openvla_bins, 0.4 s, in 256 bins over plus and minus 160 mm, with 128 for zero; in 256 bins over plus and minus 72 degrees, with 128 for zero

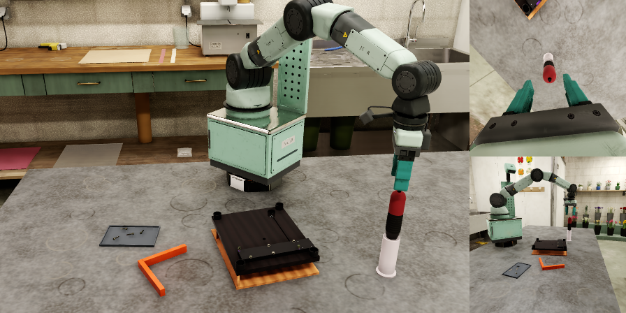R 368 48 1009, 0 91 41, 24 -40 89, 60. Camera 712, 0 -92 -40

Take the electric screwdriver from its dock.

132 164 146 128 128 128 146
